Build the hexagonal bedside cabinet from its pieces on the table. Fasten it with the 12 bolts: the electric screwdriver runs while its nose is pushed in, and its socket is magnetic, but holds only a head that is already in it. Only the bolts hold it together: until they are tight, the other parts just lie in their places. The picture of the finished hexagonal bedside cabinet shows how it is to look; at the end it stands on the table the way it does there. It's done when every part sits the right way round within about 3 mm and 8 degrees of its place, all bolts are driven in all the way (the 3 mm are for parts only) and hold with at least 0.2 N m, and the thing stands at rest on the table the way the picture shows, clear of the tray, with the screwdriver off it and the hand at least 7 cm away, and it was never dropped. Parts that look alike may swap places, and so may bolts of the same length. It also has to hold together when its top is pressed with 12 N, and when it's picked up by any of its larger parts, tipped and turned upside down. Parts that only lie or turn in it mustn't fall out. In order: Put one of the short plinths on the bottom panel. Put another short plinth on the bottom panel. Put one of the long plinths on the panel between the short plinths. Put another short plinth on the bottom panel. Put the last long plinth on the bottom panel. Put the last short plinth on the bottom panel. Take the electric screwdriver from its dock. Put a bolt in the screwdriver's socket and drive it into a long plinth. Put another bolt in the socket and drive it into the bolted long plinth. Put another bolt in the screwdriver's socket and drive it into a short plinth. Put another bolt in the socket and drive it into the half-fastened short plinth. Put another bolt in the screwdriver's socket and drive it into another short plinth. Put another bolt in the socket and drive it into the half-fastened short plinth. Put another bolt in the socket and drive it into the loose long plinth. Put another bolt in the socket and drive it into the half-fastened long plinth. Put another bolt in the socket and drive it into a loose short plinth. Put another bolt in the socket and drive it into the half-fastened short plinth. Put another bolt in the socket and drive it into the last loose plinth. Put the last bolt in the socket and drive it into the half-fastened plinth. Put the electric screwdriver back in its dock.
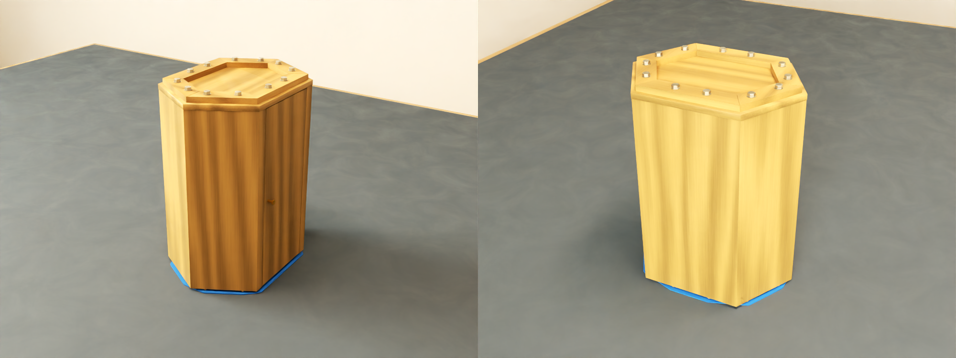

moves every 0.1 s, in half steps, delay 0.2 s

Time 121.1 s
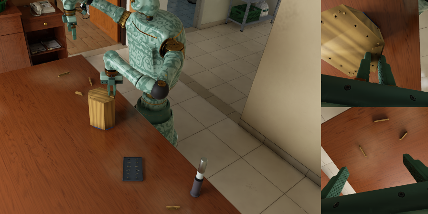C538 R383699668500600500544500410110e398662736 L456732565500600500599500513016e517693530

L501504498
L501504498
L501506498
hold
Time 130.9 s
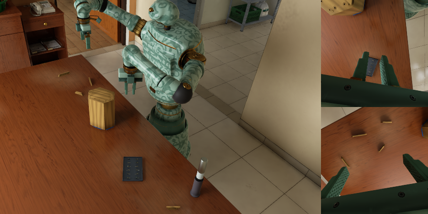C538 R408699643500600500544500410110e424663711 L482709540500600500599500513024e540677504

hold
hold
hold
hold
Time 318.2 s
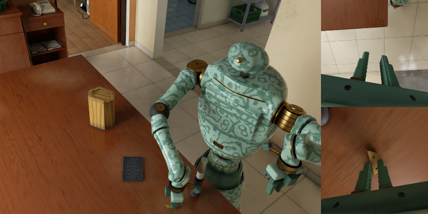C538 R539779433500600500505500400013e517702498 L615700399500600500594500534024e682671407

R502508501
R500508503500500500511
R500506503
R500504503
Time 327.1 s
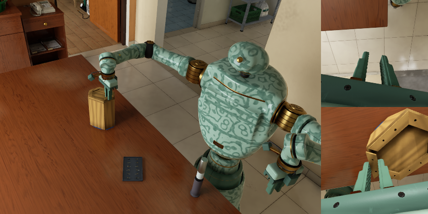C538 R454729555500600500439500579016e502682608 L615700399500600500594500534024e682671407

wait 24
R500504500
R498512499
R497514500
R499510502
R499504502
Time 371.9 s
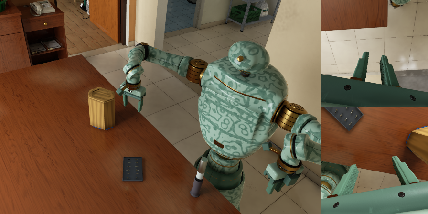C538 R489720524501600504410499543069e492679592 L615700399500600500594500534024e682670408

R584494425498468499500
R582490428497468500500
R585494428497470497500
R584496425497470497500
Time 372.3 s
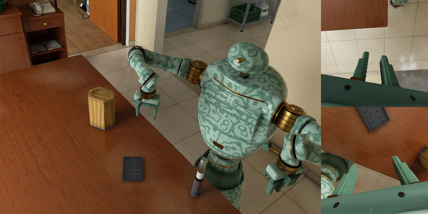C538 R506719508500600504402499522069e487675574 L615700399500600500594500534024e682671407

R580496421498468499500
R579492422498468499500
R579490428498470499500
R580490434496470499500
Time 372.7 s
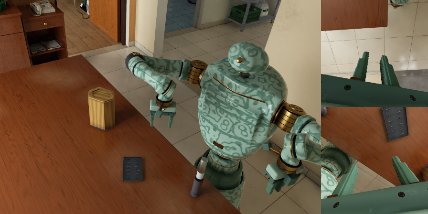C538 R522718492499600503400499499069e486673552 L615700399500600500594500534024e682671407

R580490434496468499500
R579490431497468500500
R582490428498470499500
R585490428498470499500
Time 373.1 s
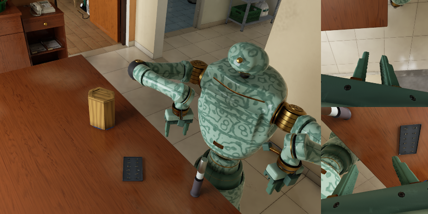C538 R539715478499600501403499477069e491670530 L615700399500600500594500534024e681671407

R585492428497468500500
R583494429497468500500
R578494430496470499500
R568494435496474499500
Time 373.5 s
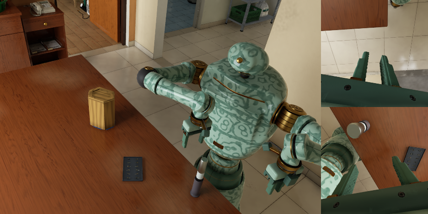C538 R555713463498600501411499455069e503666511 L615700399500600500594500534024e681671407

R553496450498480499500
R536498467498486499500
R517500486
R505500497
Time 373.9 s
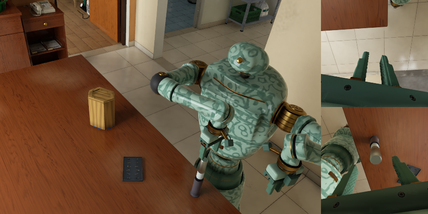C538 R569712450498600500421498439069e517664498 L615700399500600500594500534024e681671407

hold
hold
hold
hold
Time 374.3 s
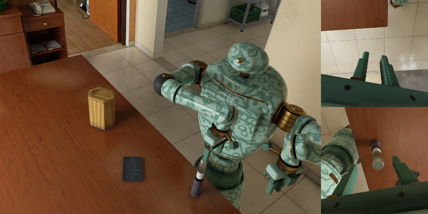C538 R572713448499600499422498437069e519664497 L615700399500600500594500534024e682671407

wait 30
R499502502500500500478
R493506505
R488514511
R482524519501500498500
R478534520
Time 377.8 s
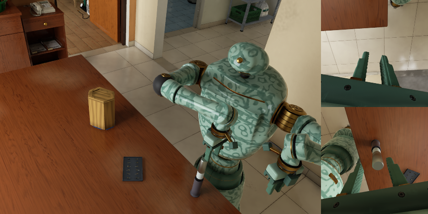C538 R571713448499600499422498437047e518664497 L615700399500600500594500534024e682671407

R479538519501500498500
R486542514e481536507
R492546506
R499548502
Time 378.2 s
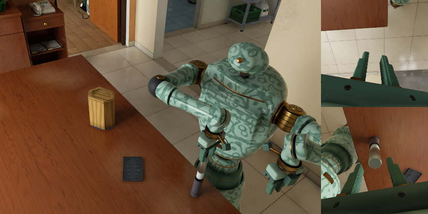C538 R567720452500600500422500437047e513668500 L615700399500600500594500534024e682671407

R502546501
R503546503
R502548504
R502546504
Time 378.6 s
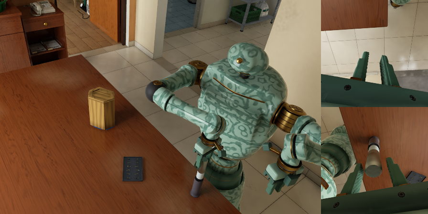C538 R566730452500600500422500437047e512676500 L615700399500600500594500534024e682671407

R499542502500500500500
R500532500
R500522500
R502510501
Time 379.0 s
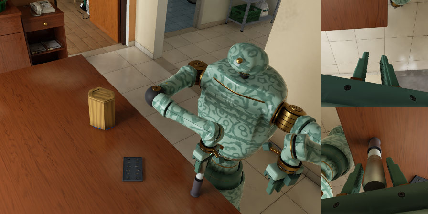C538 R566740453500600500422500437047e511682500 L615700399500600500594500534024e681671407

R502504501
hold
hold
R500498500500500500460
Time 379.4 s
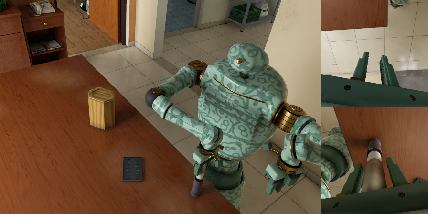C538 R566743453500600500422500437047e512684500 L615700399500600500594500534024e681671407

R500498500500500500460
R502498501500500500461
hold
hold
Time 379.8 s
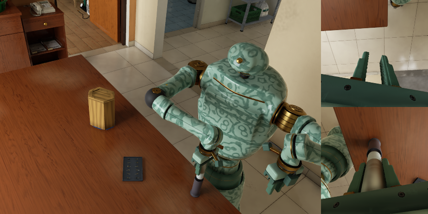C538 R566743453500600500422500437031e512684500 L615700399500600500594500534024e681671407

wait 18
R500498503
R500488503
R500476503
R500454503
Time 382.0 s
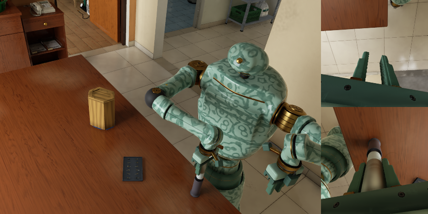C538 R566743453500600500422500437031e512684500 L615700399500600500594500534024e681671407

R500434500
R498422499
R498420499
R501420498e507456504
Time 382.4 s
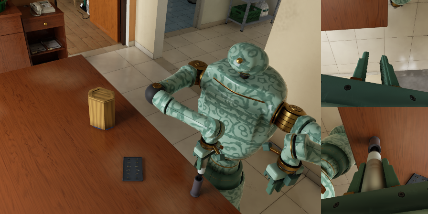C538 R566732453500600500422500437031e511678500 L615700399500600500594500534024e681671407

R503420500
R494422500
R479428503
R451432503
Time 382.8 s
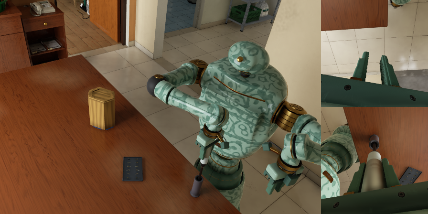C538 R566716453500600500422500437031e513668501 L615700399500600500594500534024e682671407

R426436503
R415436504
R415434504
R420434505
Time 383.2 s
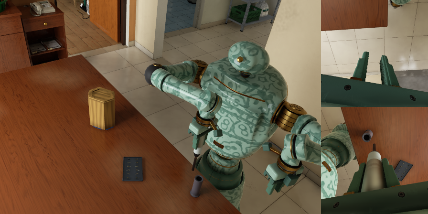C538 R554702453500600500422500437031e510659507 L615700399500600500594500534024e682671407

R418436507
R415438507
R413436507
R414438506
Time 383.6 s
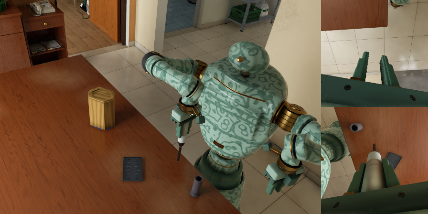C538 R537689454500600500422500437031e506650516 L615700399500600500594500534024e682671407

R422444505
R442458503
R463472503
R483486501
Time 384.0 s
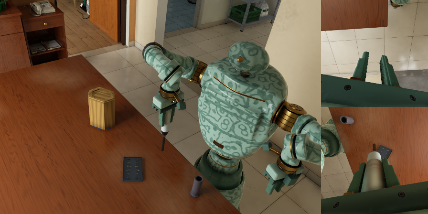C538 R520677455501600500422501437031e506642523 L615700399500600500594500534024e682671407

hold
R500498500
hold
hold
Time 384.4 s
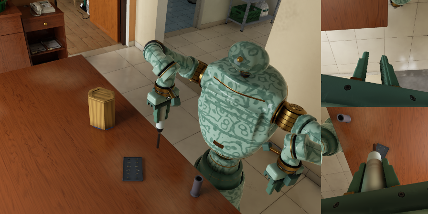C538 R516675455500600500422500437031e507640524 L615700399500600500594500534024e682671407

hold
B500499499
B501492492
B502480481
B502467470
B502456460
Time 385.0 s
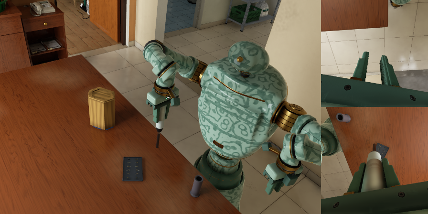C538 R515675456500600501422500438031e506640525 L613700399499600500594501533024e680671408

B503447451
B503441445
B503436441
B503435439
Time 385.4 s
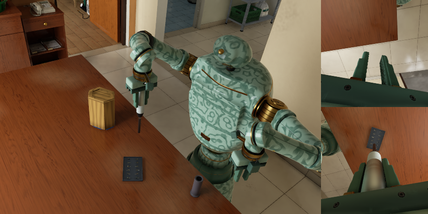C538 R493675480500600500415500447031e492640549 L584700413499600500597500523024e651671413

B503436440
B503440444
B503447451
B502456460
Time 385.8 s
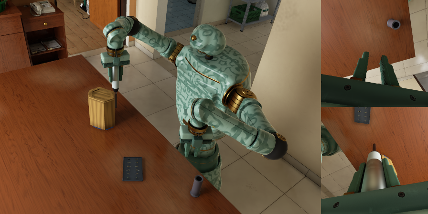C538 R464675521500600500407500463031e476640589 L542700439500600500600500505024e609671427

B502467470
B502480481
hold
hold
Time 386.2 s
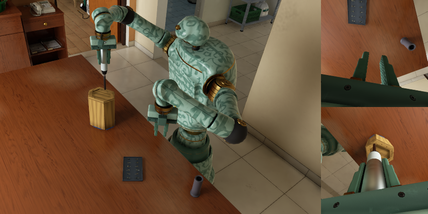C538 R449675553500600500403500474031e469640619 L517699462500600500600500493024e581671441

hold
hold
hold
hold
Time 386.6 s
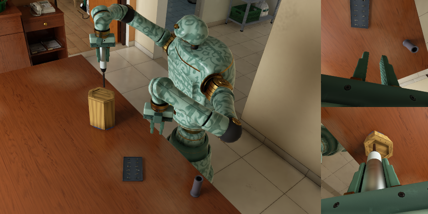C538 R448675555500600500403500475031e468640622 L514700463500600500600500492024e578671443

hold
hold
hold
hold
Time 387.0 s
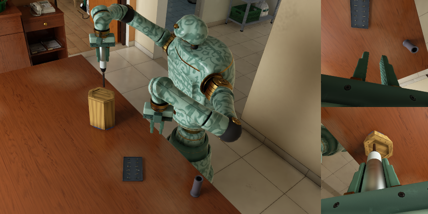C538 R448675555500600500403500475031e468640622 L514700463500600500600500492024e578671443

hold
hold
hold
hold
hold
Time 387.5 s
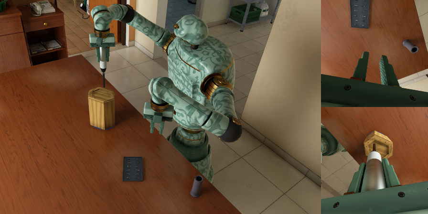C538 R448675555500600500403500475031e468640622 L514700463500600500600500492024e579671443

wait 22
R499496502 L499506504500494500500
R495496506 L494518508500486500485
L486538514500472500500
R497498503 L476558519500458500500
L470572527500448500500
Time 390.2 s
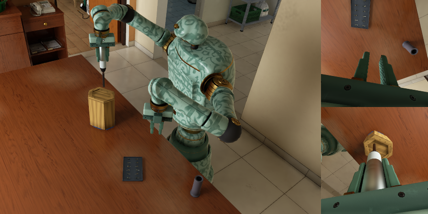C538 R447675556500600500403500475031e468640622 L514701464500600500600500497008e578672443

L469580531500442500500
L469584531499438502500
L470582527499438502500
L471580525500438503500
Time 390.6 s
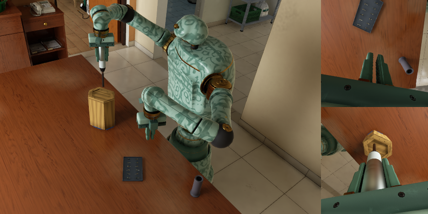C538 R447675556500600500403500475031e468640622 L508716469501600500595499532008e572680443

L471580522502438501500
L471578522500438500500
L469576524500438500500
L468576525499440502500e472564524
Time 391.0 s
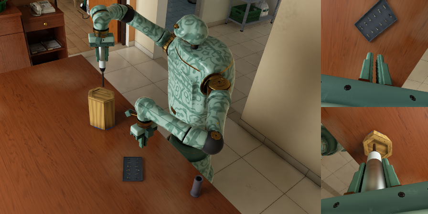C538 R447675556500600500403500475031e468640622 L501733474500600500571500570008e565691445

L469582524499438502500
L471582525499442502500e475550523
L471582525499446502500e475534521
L473574519499456502500
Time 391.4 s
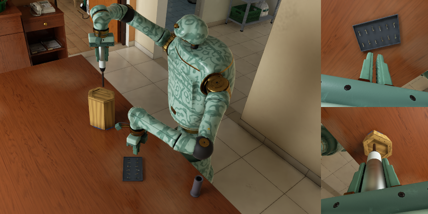C538 R447675556500600500403500475031e468640622 L495750480501600500533500594008e559704449

L480566514500470503500e484522516
L489558509500484503500
L493548505
L500536503500498500500
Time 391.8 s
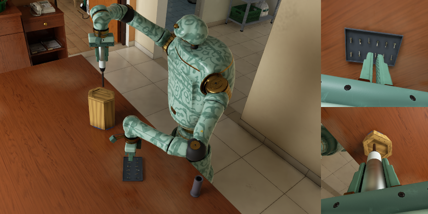C538 R447675556500600500403500475031e468640622 L489767484501600500502500600008e554711454

L503524503
L502512501
hold
hold
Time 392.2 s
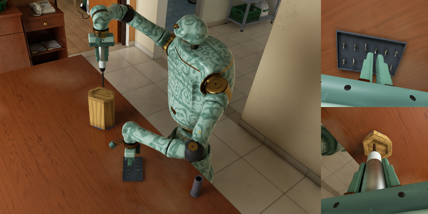C538 R447675556500600500403500475031e468640622 L488775485501600500498500600008e554714455

hold
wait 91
L502502501500498500500
L503510503500492500500
L505516504499488502500
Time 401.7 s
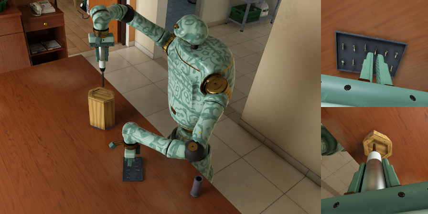C538 R447675556500600500403500475031e468640622 L488776485501600500498500600008e554715456

L505516504499490502500
L506512502500494500500
L504510501
L503508500
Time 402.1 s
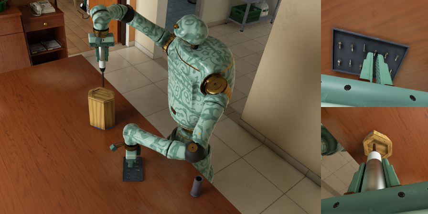C538 R447675556500600500403500475031e468640622 L489779486500600500492500600008e555716456

L502510501
L502508501
L502504501
L500502500500498500497
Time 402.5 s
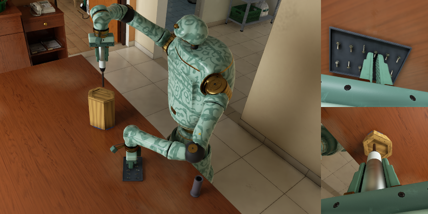C538 R447675556500600500403500475031e468640622 L489781486500600500491500600008e555718457

hold
L500502500500500500500
hold
hold
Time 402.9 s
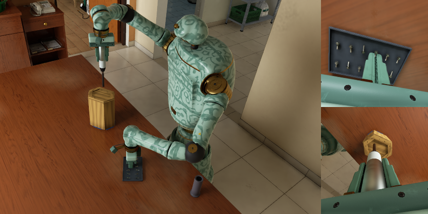C538 R447675556500600500403500475031e468640622 L489781486500600500490500600002e555718457

L502502501500500500496
hold
hold
L502502501500500500509
hold
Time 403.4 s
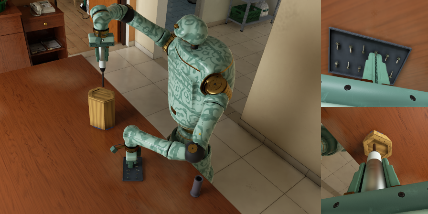C538 R447675556500600500403500475031e468640622 L489781486500600500490500600002e555718457

hold
hold
L502502501
hold
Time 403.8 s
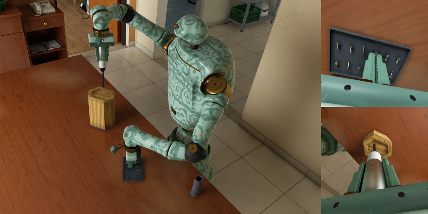C538 R447675556500600500403500475031e468640622 L489781486500600500490500600003e555718457

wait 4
L502498501
L502490501
L500476503
L497462503503504500500
L488454511512512505500
L479452524525524508500
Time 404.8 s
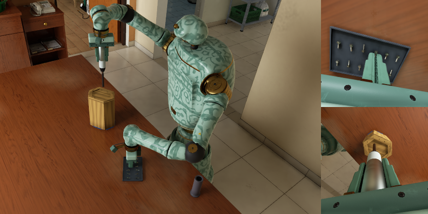C538 R447675556500600500403500475031e468640622 L489779486500600500490500600003e555717456

L471450538534534513500
L464448546541540516500
L462446549544540519500
L459446549543540523500
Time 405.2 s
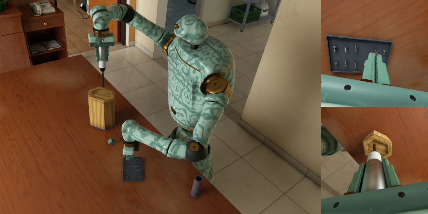C538 R447675556500600500403500475031e468640622 L485769490496599515507485599003e554714455

L460446550542540528500
L463446547542538530500
L463446547543536533500
L463446550541534535500
